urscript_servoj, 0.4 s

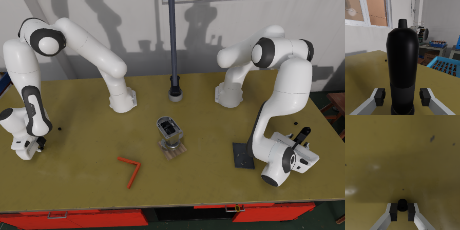R joints -48 31 -3 129 4 19 37, 387 -775 19, 0 0 -100, -100 3 0, 16. L joints -12 45 9 107 -59 111 -21, 481 572 123, -67 74 -1, 74 67 0, 56. Camera 969 -6 884, -67 -2 -74, 2 100 -4
servoj([-0.8380, 0.5480, -0.0535, 2.2549, 0.0767, 0.3382, 0.6453]) # right
rq_move(204) # right
servoj([-0.2056, 0.7801, 0.1525, 1.8617, -1.0224, 1.9408, -0.3656]) # left
rq_move(76) # left

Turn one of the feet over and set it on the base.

servoj([-0.8265, 0.4507, -0.0449, 2.3105, 0.0872, 0.3968, 0.6534]) # right
rq_move(254) # right
servoj([-0.1685, 0.8108, 0.1671, 1.7896, -0.9916, 1.9785, -0.3775]) # left
